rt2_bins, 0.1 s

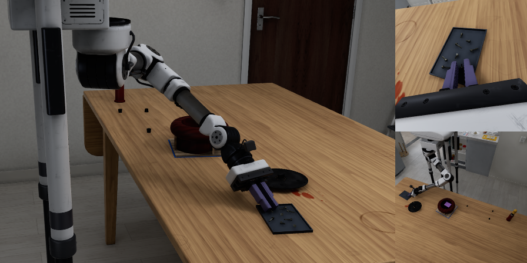R 620 -159 778, 24 -79 -56, -96 -29 0, 14. Base. Camera 18 -1278 1347, 33 90 -29, 94 -33 3

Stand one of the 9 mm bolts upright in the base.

0 128 128 128 128 128 128 240 128 128 128
